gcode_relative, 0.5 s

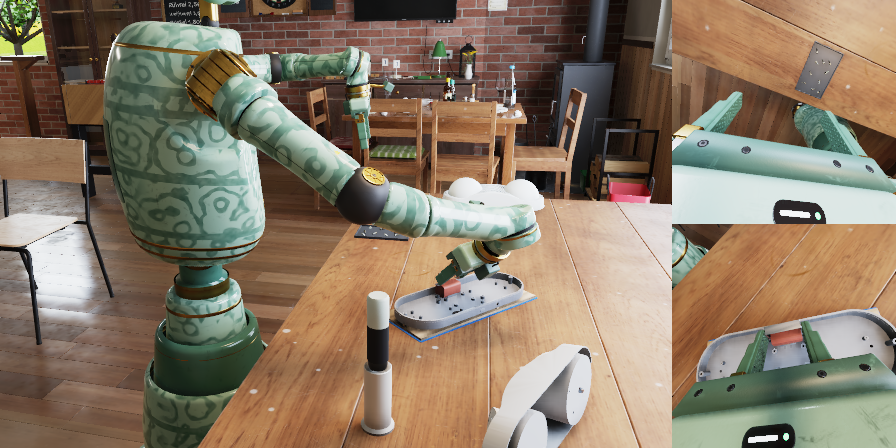R 491 -295 61, -20 68 -70, 96 29 2, 47. L 488 249 248, 15 0 -99, -37 -93 -5, 110. Base. Camera -26 -1270 542, 25 91 -32, 96 -27 -2

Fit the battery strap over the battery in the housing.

T1 G91 G1 X-0.1 Y-0.1 Z-5.2 A0.0 B0.0 C0.0 S39.5
